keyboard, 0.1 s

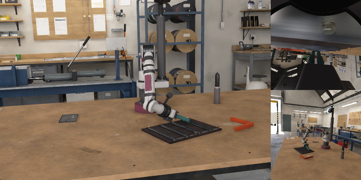R 247 420 1417, 77 45 46, -52 1 86, 6. Camera 447, -1 18 98, 100 3 0

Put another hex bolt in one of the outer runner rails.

> f1 x6
